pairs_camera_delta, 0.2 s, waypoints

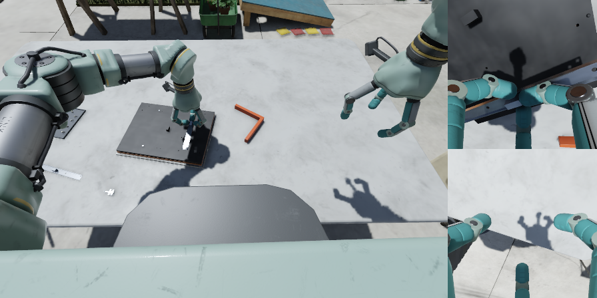R 333 -76 452, 0 52 85, 99 11 -7, 79, tips 0 -48 146, 41 24 146, -41 24 146. L -115 -95 703, 1 59 81, 11 -81 58, 10, tips 0 5 131, 15 -7 133, -16 -7 133. Base. Head -2 59. Camera 1375, 0 -52 -86

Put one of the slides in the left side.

R: position x=+0 y=+0 z=+0 rotation rx=+0.0 ry=+0.1 rz=+0.0 grip=+1 thumb thumb_x=+0 thumb_y=+1 thumb_z=+0 index index_x=+1 index_y=+0 index_z=+0 middle middle_x=+0 middle_y=+1 middle_z=+0 | L: position x=+26 y=+5 z=+14 rotation rx=-0.1 ry=+1.1 rz=+1.5 grip=-10 thumb thumb_x=+0 thumb_y=+1 thumb_z=-1 index index_x=-6 index_y=+1 index_z=-3 middle middle_x=+6 middle_y=+1 middle_z=-3 | base forward=+0 left=+0 turn_left=+0.0
